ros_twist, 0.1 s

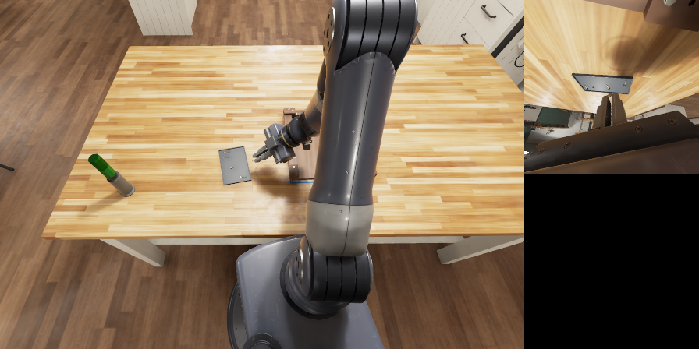R 452 54 834, 13 68 -73, -94 -14 -30, 6. Base. Camera 7 139 1480, 50 -11 -86, -22 -98 0

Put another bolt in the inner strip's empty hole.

twist: {linear: {x: 0.052, y: -0.230, z: 0.003}, angular: {x: -0.55, y: -0.71, z: 0.36}}
gripper: {position: 0.000}
cmd_vel: {linear: {x: 0.000, y: 0.000}, angular: {z: 0.00}}
